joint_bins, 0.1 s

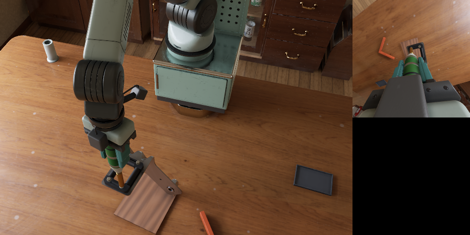R joints 24 33 29 87 -17 64 24, 523 -74 336, 1 0 -100, -27 -96 0, 38. Camera 923 170 1002, -62 -16 -77, -26 96 1

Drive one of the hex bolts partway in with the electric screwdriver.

128 128 128 129 128 127 128 75
